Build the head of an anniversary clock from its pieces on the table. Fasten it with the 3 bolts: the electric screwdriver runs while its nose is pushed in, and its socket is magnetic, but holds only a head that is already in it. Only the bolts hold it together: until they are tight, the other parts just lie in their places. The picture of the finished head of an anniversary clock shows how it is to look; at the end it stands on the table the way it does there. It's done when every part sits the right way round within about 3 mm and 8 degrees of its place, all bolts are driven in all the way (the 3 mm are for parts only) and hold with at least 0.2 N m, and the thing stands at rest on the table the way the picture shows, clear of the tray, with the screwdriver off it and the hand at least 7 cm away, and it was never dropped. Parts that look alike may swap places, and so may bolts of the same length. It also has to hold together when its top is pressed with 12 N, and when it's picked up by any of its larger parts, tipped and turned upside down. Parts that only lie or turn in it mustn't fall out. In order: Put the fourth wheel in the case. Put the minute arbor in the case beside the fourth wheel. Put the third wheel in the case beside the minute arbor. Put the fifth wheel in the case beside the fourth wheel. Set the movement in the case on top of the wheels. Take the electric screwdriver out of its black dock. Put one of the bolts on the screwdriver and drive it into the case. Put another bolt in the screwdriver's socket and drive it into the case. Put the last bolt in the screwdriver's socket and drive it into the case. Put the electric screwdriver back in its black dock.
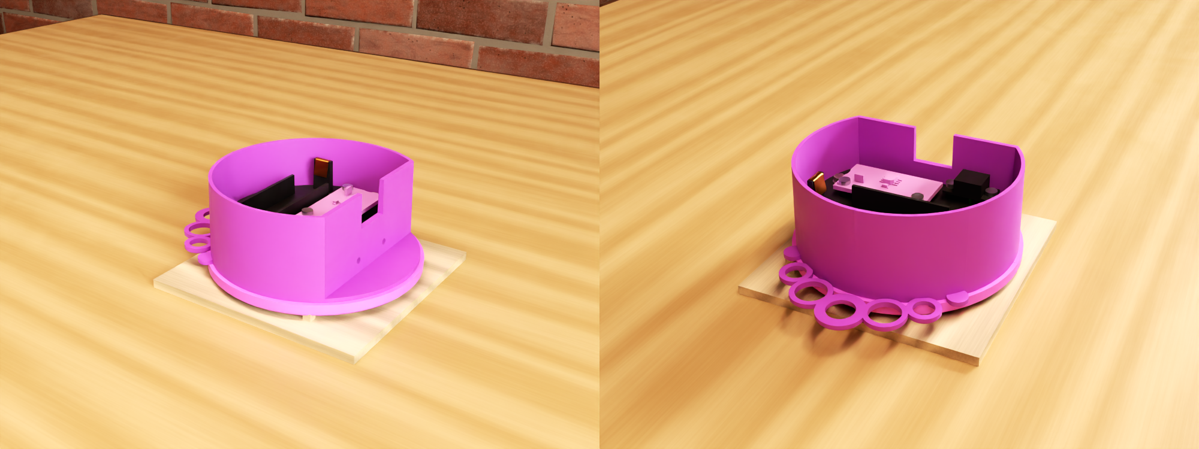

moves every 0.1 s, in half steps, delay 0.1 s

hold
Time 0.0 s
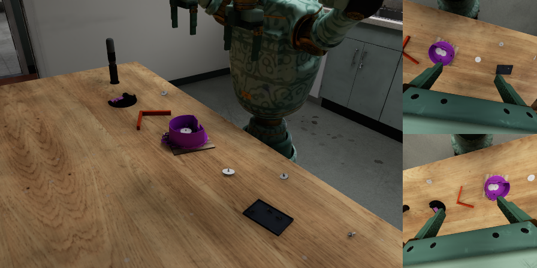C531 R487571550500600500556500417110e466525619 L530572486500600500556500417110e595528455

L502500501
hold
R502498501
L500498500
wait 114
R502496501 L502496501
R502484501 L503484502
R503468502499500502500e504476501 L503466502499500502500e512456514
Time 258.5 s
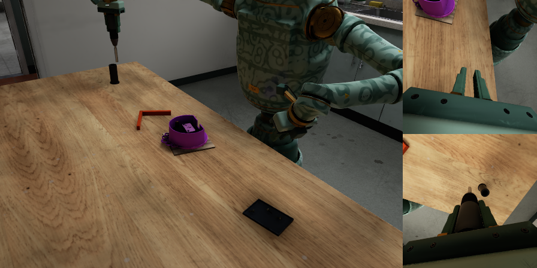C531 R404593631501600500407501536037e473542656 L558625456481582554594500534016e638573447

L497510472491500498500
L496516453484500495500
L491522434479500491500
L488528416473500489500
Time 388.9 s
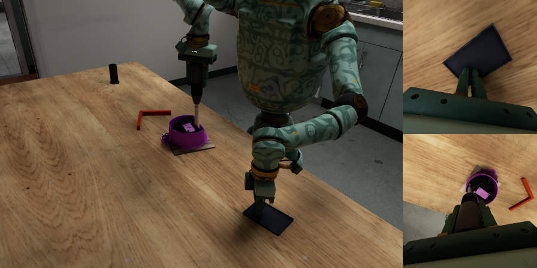C531 R499602497501600500407501536037e484535566 L541659414499600500494500400008e604598451

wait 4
L500496500
L500490500
L497484500500498500497
L492480501500492500506
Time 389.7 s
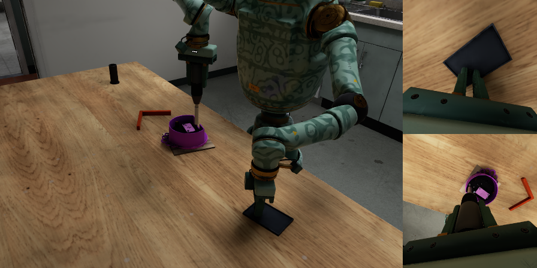C531 R499602496501600500407501536037e484535566 L541658414499600500494500400011e604598450

L486482502500488500500
L489488501500490500500
hold
hold
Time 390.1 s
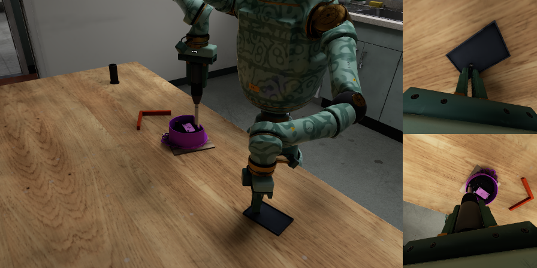C531 R499602497501600500407501536037e484535566 L539655414500600500500500400009e602597450

L502498501
Le502488494
hold
hold
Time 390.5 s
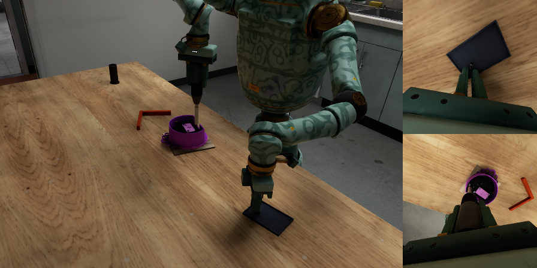C531 R499601497501600500407501536037e484535566 L539655414500600500500500400009e602596450

hold
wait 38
L500504500
L500514500
L500520500
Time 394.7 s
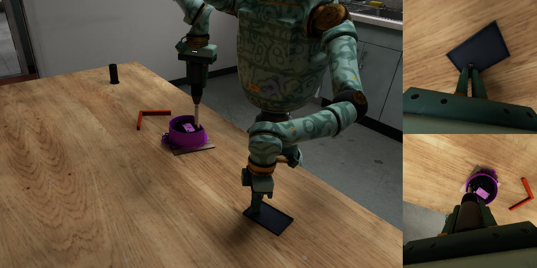C531 R499602497501600500407501536037e484535566 L539656414500600500500500400009e602595450

L502520501
L500516503
L500510503498500499500
L500504500
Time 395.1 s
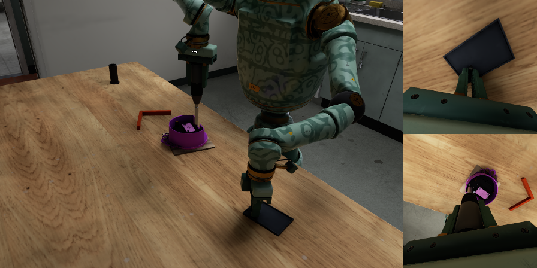C531 R499602496501600500407501536037e484535566 L539660414500600500500500400009e601597450

L500502500500500500491
hold
hold
hold
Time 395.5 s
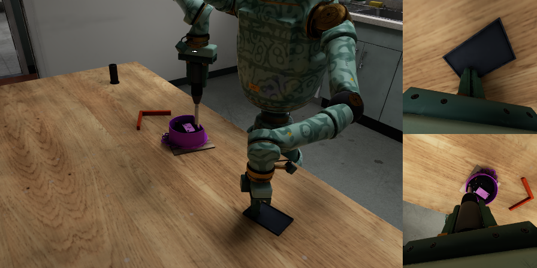C531 R499601497501600500407501536037e484535566 L539660414500600500500500400003e601597451

hold
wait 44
L502496501
L502488501500498500500
L499478507502492501500
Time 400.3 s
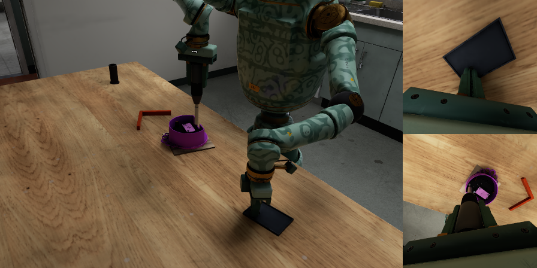C531 R499602496501600500407501536037e484535566 L539660414500600500501500400003e601597451

L496472515505484504500
L493470528509470507500
L492472539513456510500
L487478551517442514500
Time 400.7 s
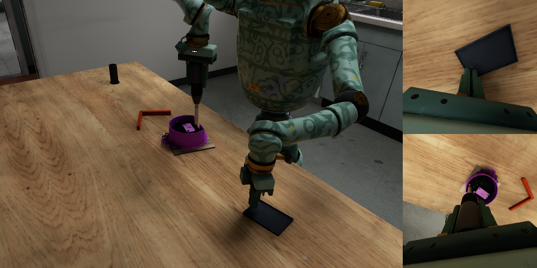C531 R499602497501600500407501536037e484535566 L538655418496600504517504402003e603596450

L484482562523430516500
L482484567529424515500
L481482569533424513500
L481482569535424510500
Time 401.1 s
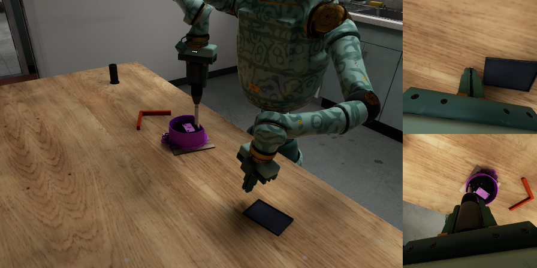C531 R499602497501600500407501536037e484535566 L534651432479596516565526429003e613596450

L481482569539426508500
L481482569542426505500
L480482566543430504500
L482482567547432502500
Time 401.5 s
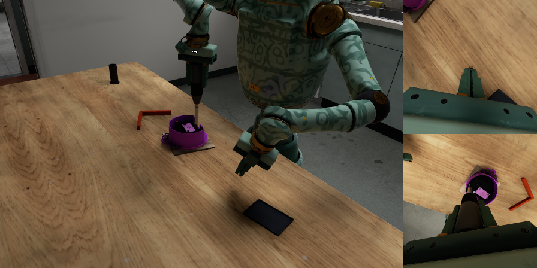C531 R499602497501600500407501536037e484535566 L530647444466590526588541474003e618596450

L483482566550434501500
R502496501498500499500 L482480567552436498500
R503494500497500498500 L480480566554438497500
R501490496493500489500 L480480566556440494500
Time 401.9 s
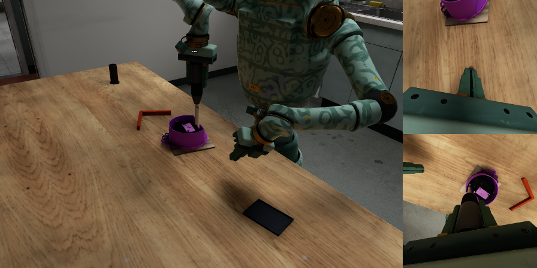C531 R499601496501600499407501536037e484535566 L527644458451579537587538532003e624596452

R503486492487500482500 L482480567557444492500e519516515
R504482488478500473500 L480484563555452492500
R505480484475500467500 L476488555546460493500
R508486481476500466500 L474494546534472496500
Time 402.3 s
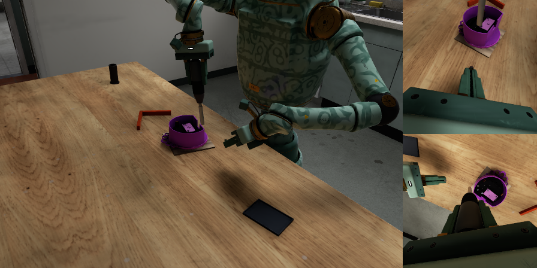C531 R500599494516598488408520535037e479538571 L523641471440566545567512573003e627599455

R512496482480498471500 L476498537522482497500
R512508484485500480500 L482500526
R512514489490500490500 L488502516503498500500
R512514494
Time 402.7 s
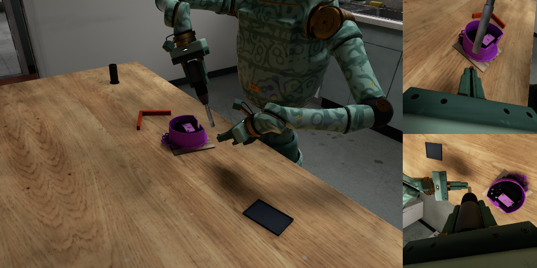C531 R502600490533591476414540531037e474547575 L518640478436560547559500581003e626603457

R510510497 L499500502
R506506499 L500498500
hold
hold
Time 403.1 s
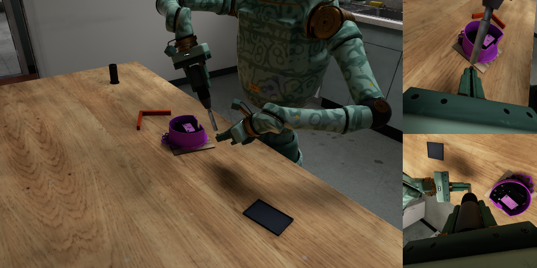C531 R503602490534591475414541530037e474549575 L517641479436560547559500581003e625603457

hold
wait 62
R503504500
R506510499
R506510499
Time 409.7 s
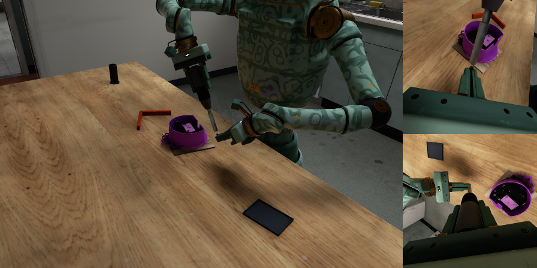C531 R503603489534591475414541530037e474550575 L517641479436560547559500581003e625603457

R503506500 L502496501
R503504500
R503502500
R503504500
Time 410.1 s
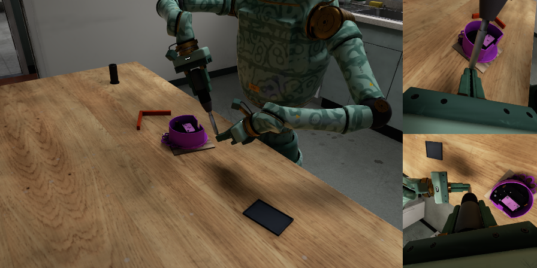C531 R504605489534591475414541530037e474551574 L518640479436561547559500581003e625603457

R504504498
R504506498 L499496502
R504506498
R506508499
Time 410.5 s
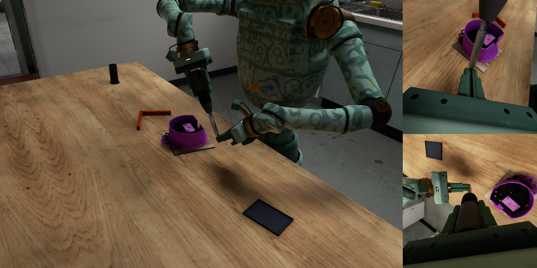C531 R504606489534591475414541530037e474551574 L518641478436561547559500581003e625603457

R506508499
hold
hold
R502500501500500500500
R500496503
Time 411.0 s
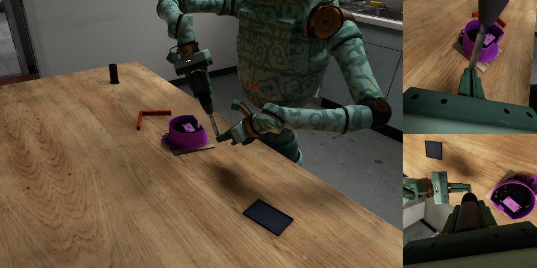C531 R505607489534590475414541530037e474552573 L518641479436561547559500581003e625603457

R500494503
R500494503
R499494502
hold
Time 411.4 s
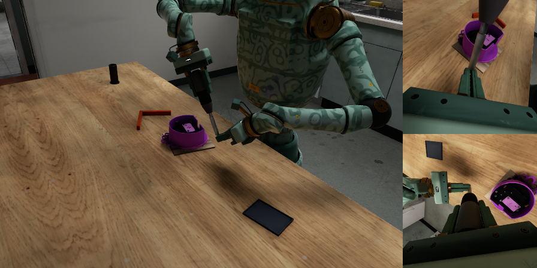C531 R504606489534590475414541530037e474551574 L517640479436561547559500581003e625603457

hold
R502498501
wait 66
L502500501500500500515
L502500501500500500508
hold
hold
hold
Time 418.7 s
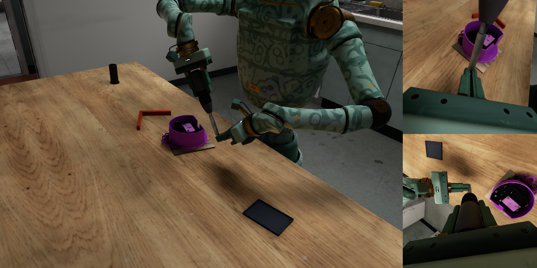C531 R504606489535590475414541530037e474552574 L517641479436561547559500581003e625603457

hold
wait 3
R500494503 L503496500
R498490503 L505494497
R493482505 L513492493
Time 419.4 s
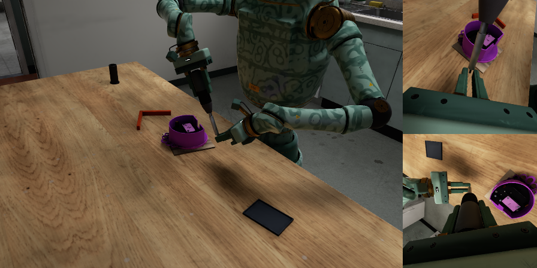C531 R504606489534591475414541530037e474551574 L518640479436561547559500581011e625603457

R487478510502500501500 L519490489502500501500
R475472518507500508500 L519488489505504504500
R458472528512500514500 L512488494510508510509
R439474538518500525500 L498486503516512518500
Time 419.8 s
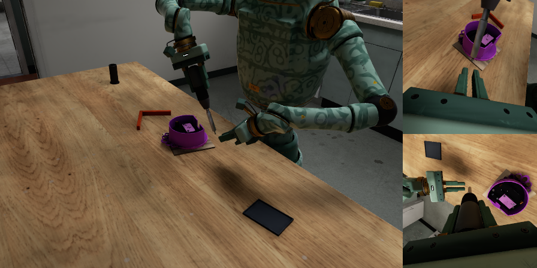C531 R501602491532592477413538531037e474548575 L521639477436559548559499580011e628601456

R428482545522500530500 L482490516524518524500
R428494545522500533500 L462490531530524529500
R438504540522500530500 L446492542535526533500
R453510529518500522500 L441494548535524533500
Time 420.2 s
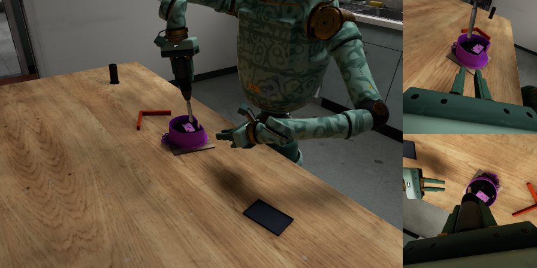C531 R487599499513599491408516535037e475538576 L517637479435539565569497572020e623608460

R468514521512500514500 L444496548532522533500
R484514510505500509500 L451500545527516527500
R496510505 L458504543519512521500
L469508539511508512500
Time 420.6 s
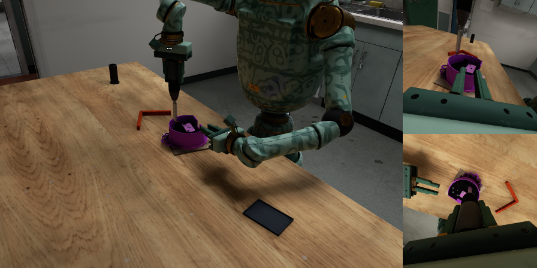C531 R480602504501600500406501535037e476536575 L505636489441508580581498559020e605618469

L478510531
L487508520502500501500
L493506512
hold
